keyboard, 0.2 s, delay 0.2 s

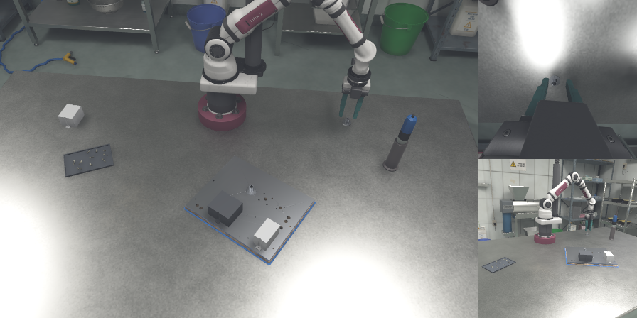R 369 906 986, 1 100 -1, -98 1 19, 36. Camera 965, 0 76 65, 100 0 0

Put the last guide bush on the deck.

> d2 f3 w2 x1
